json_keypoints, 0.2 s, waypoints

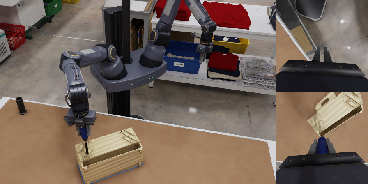R 533 -546 318, 0 1 -100, 62 79 0, 30. L 345 329 313, 0 -1 -100, -26 97 -1, 11. Base. Camera 1339 -799 1186, -66 43 -62, 54 84 2
{"right": {"points": [533.7, -546.9, 438.2, 518.1, -565.5, 318.1, 548.7, -526.3, 318.4]}, "left": {"points": [345.2, 330.7, 432.5, 340.6, 344.4, 312.4, 348.8, 314.4, 312.7]}, "base": [0.0, 0.0, 0.000]}

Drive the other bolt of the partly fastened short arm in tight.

{"right": {"points": [533.5, -546.6, 438.8, 526.8, -553.4, 318.8, 539.5, -537.6, 318.9]}, "left": {"points": [344.4, 330.7, 432.8, 341.4, 344.8, 312.6, 349.3, 314.7, 312.9]}, "base": [-0.1, 0.0, 0.000]}
